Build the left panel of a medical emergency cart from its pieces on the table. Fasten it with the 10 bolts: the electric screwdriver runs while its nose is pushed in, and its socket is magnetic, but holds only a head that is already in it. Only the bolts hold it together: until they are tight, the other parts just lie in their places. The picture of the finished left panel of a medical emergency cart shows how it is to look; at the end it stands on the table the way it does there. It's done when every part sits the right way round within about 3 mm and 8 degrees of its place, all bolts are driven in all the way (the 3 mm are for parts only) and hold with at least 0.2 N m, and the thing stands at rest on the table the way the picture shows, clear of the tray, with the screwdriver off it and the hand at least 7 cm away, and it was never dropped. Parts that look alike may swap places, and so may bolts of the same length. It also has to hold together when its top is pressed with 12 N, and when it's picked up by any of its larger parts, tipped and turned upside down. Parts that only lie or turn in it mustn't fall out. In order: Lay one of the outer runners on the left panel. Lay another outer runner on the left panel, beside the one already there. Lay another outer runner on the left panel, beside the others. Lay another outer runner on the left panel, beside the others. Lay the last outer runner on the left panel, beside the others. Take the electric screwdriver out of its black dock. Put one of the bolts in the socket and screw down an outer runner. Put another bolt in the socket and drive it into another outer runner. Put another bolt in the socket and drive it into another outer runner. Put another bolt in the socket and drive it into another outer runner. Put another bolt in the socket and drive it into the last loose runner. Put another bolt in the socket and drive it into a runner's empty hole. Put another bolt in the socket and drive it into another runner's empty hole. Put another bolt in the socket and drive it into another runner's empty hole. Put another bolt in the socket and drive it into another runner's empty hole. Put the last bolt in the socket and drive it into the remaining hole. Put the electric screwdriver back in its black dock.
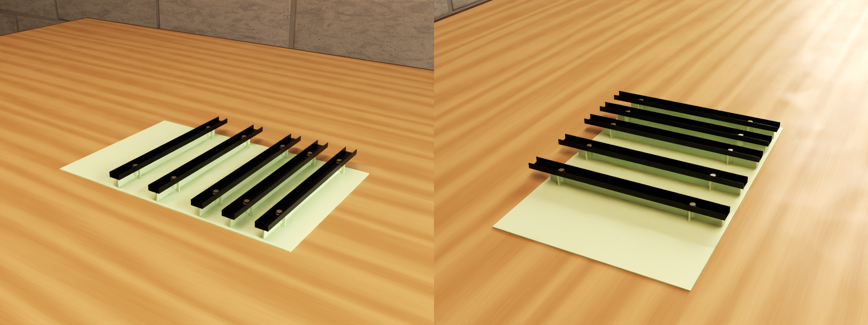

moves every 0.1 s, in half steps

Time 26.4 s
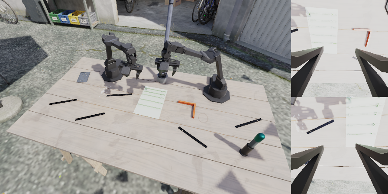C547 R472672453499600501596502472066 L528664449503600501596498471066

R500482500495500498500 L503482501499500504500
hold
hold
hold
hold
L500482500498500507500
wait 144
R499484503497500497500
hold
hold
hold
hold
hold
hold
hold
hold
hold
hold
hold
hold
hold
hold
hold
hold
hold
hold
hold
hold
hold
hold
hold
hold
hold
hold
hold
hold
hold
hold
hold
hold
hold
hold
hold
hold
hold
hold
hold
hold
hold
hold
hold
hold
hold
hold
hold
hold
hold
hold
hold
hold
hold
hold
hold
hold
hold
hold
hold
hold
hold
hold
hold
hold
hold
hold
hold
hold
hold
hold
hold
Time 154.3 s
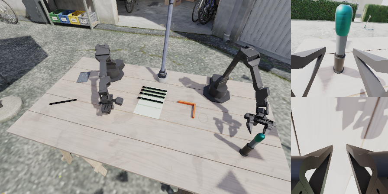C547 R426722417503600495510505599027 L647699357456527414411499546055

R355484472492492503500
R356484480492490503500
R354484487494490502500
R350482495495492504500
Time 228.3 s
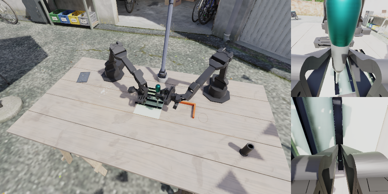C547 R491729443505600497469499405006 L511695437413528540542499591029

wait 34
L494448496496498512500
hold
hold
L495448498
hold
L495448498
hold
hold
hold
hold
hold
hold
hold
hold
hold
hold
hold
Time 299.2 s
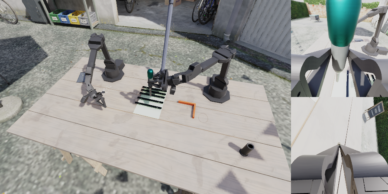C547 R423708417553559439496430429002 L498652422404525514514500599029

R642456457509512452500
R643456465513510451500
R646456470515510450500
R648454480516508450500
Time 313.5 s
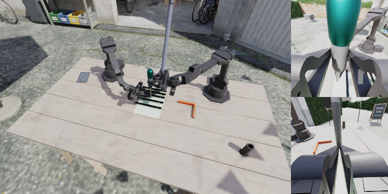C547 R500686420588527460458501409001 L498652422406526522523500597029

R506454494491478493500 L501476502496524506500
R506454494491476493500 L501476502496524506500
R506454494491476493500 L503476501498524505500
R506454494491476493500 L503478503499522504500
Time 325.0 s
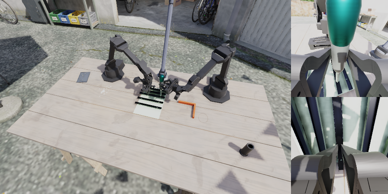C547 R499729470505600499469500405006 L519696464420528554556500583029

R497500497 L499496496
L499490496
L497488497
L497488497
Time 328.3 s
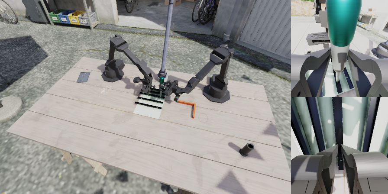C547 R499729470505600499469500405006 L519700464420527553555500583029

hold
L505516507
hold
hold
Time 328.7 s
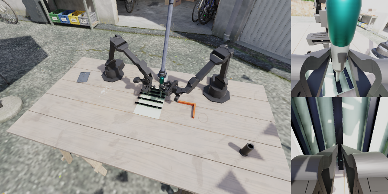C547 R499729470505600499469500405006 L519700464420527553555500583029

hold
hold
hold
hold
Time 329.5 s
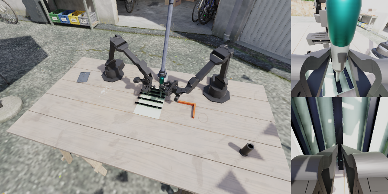C547 R499729470505600499469500405006 L519701464420528553555500583029

L501510502497502497500
L497506499496500499500
L496504495
L498506494
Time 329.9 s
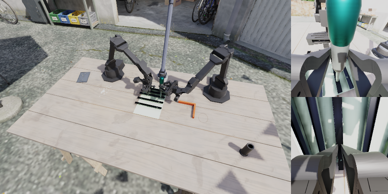C547 R499729470505600499469500405006 L519701464420528553555500583029

L497504492
hold
hold
hold
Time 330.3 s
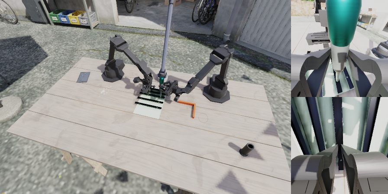C547 R499729470505600499469500405006 L519701464420528553556500583029

hold
L497506491
hold
hold
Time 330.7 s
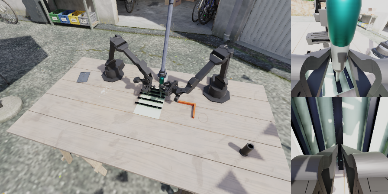C547 R499729470505600499469500405006 L519701464420528553556500583029

L502508493497500499500
L505514496
L505514496499500496500
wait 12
L504506499497500499500
L504498501496498499500
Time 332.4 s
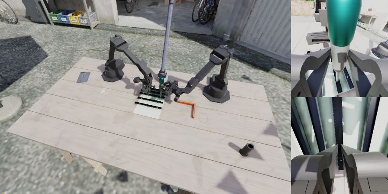C547 R499729470505600499469500405006 L519701464420528554556500583029

L503490501496496501500
L501484502497494503500
L500480500498494505500
L500474500498494507500
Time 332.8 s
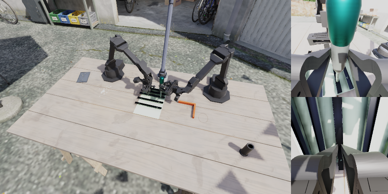C547 R499729470505600499469500405006 L519700464419527551553500585029

L496464499
L491454499499496509500
L491446499
L493438498500498511500
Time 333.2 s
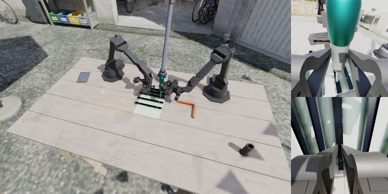C547 R499729470505600499469500405006 L519700464418528550552500586029

L493424498
L495420498
L493428498
hold
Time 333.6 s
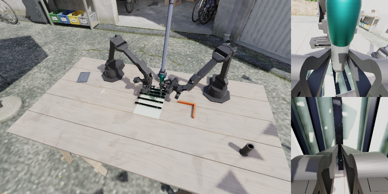C547 R499729470505600499469500405006 L519695464418527550552499586029

hold
L492454496
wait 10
R499496496
R504486494499500496500 L494456494
R510472492496500495500
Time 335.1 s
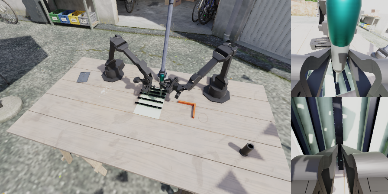C547 R499729470505600499469500405006 L519694464418528550552499586029

R512468492495500493500 L493450492500498511500
R514466491 L490442491
R513458489 L483428481498496511500
R512448487493500492500 L474414467497492510500
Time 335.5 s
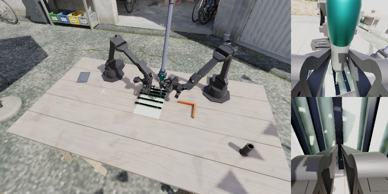C547 R499728471505600499469501405006 L519692463418528550551498586029

R507436483493498492500 L458404447496488508500
R498424477492496490500 L447400427496484506500
R476422468493490492500 L439390411496480506500
R451428456494486494504 L435384400494476506500
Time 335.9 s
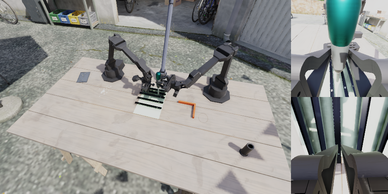C547 R497722469505600499473500404006 L511682454414529543544497590029

R423438442492482496500 L437382393494472508500
R400450433492478496500 L443378391494470508500
R383460431491474499500 L452372392495470510500
R373466432491470499500 L459368396496470512500
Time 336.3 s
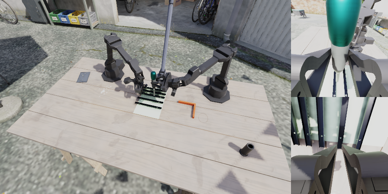C547 R481718459505600498487498401010 L503668437409530529529498596029

R367468440491470499500 L468370403494472515500
R363470448491468499500 L479376414494474515500
R360472457492468501500 L485392433494478515500
R357476465492468501500 L491410450496484514500
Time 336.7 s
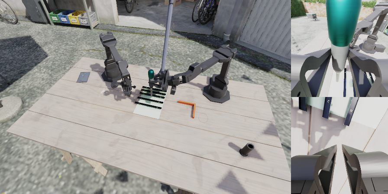C547 R459717452504600497507497400010 L499655425405527516516500599029

R355478474492468501500 L494430470
R354480483490468501500 L497446484497494510500
R356480495490466501500
R358480505491466503500
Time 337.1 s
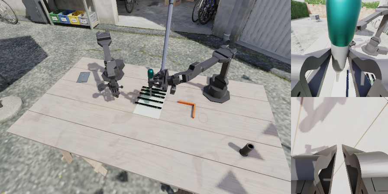C547 R436716450503600496527495404010 L498653422404526513514500599029

R359480515492464503500
R360480523493464505500
R361482533493464505500
R365484545493464505500
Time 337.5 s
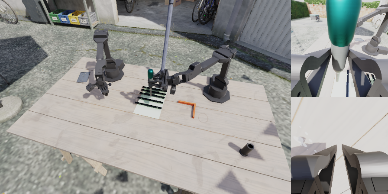C547 R414716454502600495548495412010 L498653422404526513514500599029

R367486555493462505500
R369490560494462506500
R372494564494460506500
R373496567494458508500
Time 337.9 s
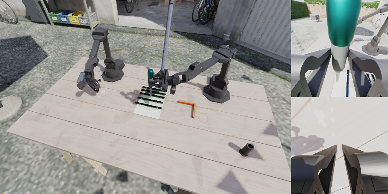C547 R393716464501600495568496427010 L498653422404526513514500599029

R373496567494456508500
R374496569496456508500
R376500575498456507500
R378504582500456506500
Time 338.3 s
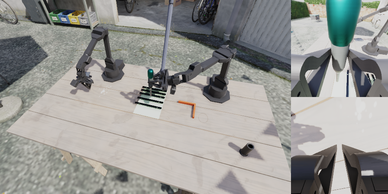C547 R373717476499600495585498448010 L498653422404526513514500599029

R385504591500456506500
R392502599500454506500
R402502608500454506500
R408502614500454506500
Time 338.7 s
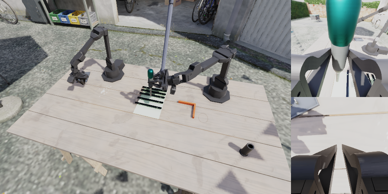C547 R356719492499600496597500474010 L498653422404526513514500599029

R419502619500456506500
R426502623501456508500
R439500629501454508500 L502458499
R447500633501454508500
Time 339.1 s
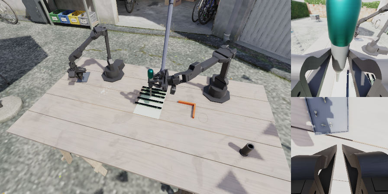C547 R345721512498600497600502502010 L498653422404526513514500599029

R459502626501458508500
R470508614502464506500
R480514588502472506500
R488520563501480504500
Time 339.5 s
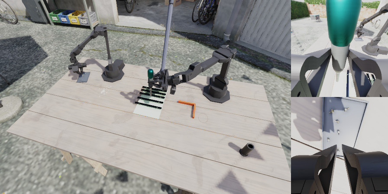C547 R340723530496600497597505522010 L498653422404526513514500599029

R494524538
R496522520
R496514508
R497508503
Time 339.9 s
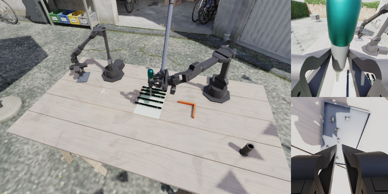C547 R339727533496600498597505526010 L498653422404526513514500599029

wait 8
L502458499
hold
R500498500
hold
R499502498501502502500
R497508499501504502500
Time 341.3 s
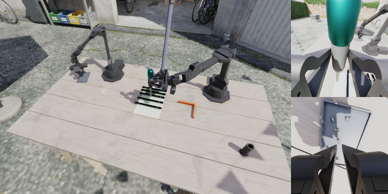C547 R340727533496600498597505526010 L498653422404526513514500599029

R497516499499508503500
R497522497499510503500
R497524497
R497524497
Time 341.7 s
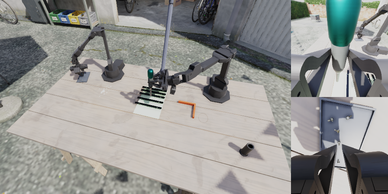C547 R339730533495600498598505521010 L498653422404526513514500599029

R499518496
R499512496500502500500
R499508496
hold
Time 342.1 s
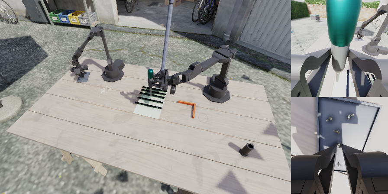C547 R339733533495600498598505520010 L498653422404526513514500599029

hold
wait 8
R499500496500500500490
hold
hold
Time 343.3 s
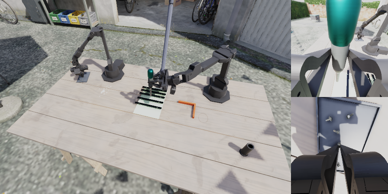C547 R339733533495600498598505520002 L498653422404526513514500599029

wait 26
R497498497499500503500
R490490497499500504500
R484480497498500507500
R484472497
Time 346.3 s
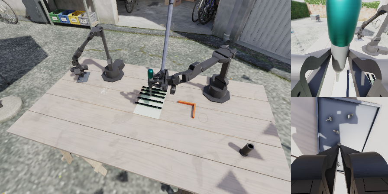C547 R339733533496600498598505520002 L498652422404526513514500599029

R483464495
R481452488497502510500
R480446473494506508500
R481450445487512506500
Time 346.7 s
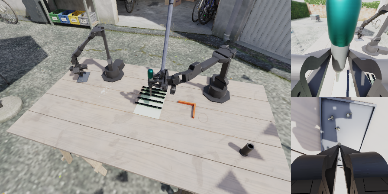C547 R339729531495600496598505518002 L498652422404526513514500599029

R484458417482518502500
R486466386475522500500
R489470364472528499500
R498476353469530496500
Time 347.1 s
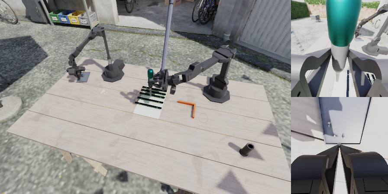C547 R339725515496599485600505503002 L498652422404526513514500599029

R508478347468532492500
R516478346468532488500
R525478345469532485500
R532476347471532483500
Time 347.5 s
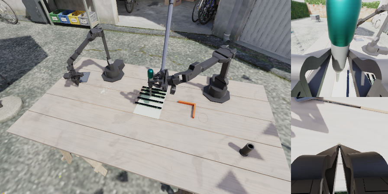C547 R343724491500595470599495485002 L498652422404526513514500599029

R539476349472532480500
R547474350472530476500
R555472354474530473500
R563468358475530471500
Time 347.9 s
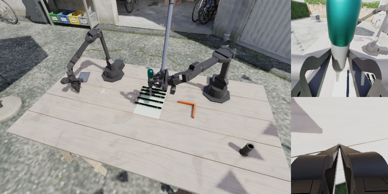C547 R352722469508590457592477470002 L498652422404526513514500599029

R569464364476530468500
R577464367477528465500
R583464372481528464500
R591464377482526462500
